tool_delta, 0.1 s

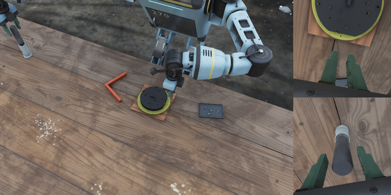R -703 887 1067, 0 100 0, 49 0 87, 52. L 88 956 703, 0 100 0, 41 0 91, 17. Base. Camera 1068, -2 82 58, 100 3 0

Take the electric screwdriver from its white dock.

R500500522500500500500 L500500500 B500500500
